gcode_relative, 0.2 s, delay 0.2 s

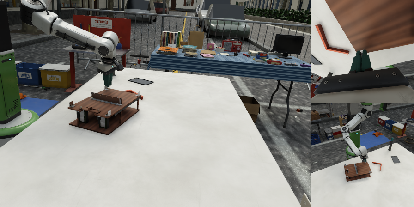R 683 -202 879, -11 26 -96, -43 -88 -19, 6. Base. Camera 1058 -1394 1266, -10 93 -36, 99 13 7

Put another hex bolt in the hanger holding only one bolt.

G91 G1 X0.1 Y0.1 Z-4.9 A0.0 B0.0 C0.0 S0.0
